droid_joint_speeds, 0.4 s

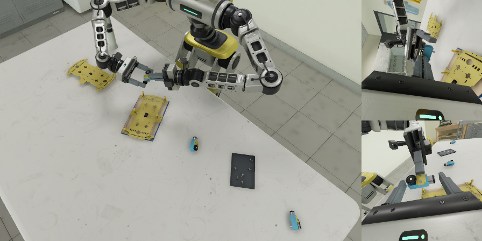R joints 83 38 -102 86 -11 59 77, 422 -7 917, -33 91 -24, 94 35 3, 84. L joints 65 57 -85 124 -97 8 -104, 414 15 932, 35 -91 -23, -5 22 -97, 2. Torso joints 333. Base. Camera 1041 673 1822, -47 -37 -80, -61 79 -1

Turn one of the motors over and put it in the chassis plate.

[0.02, 0.04, 0.01, -0.06, 0.00, 0.10, 0.00, 0.23, 0.00, 0.00, 0.00, 0.00, 0.00, 0.00, 0.00, 1.00, 0.000, 0.000, 0.000, 0.000]
